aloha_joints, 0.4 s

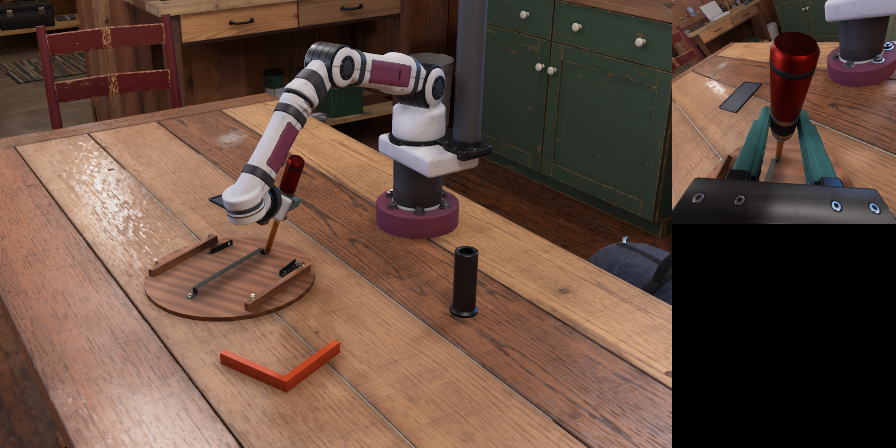R joints -23 65 67 -86 149 -57, 317 32 898, -63 -69 -35, -58 72 -38, 30. Camera 964 1347 1509, -45 -79 -41, -86 50 -2
[-0.405, 1.135, 1.176, -1.510, 2.607, -0.988, 0.38]

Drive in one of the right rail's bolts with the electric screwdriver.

[-0.422, 1.123, 1.169, -1.612, 2.719, -1.056, 0.00]
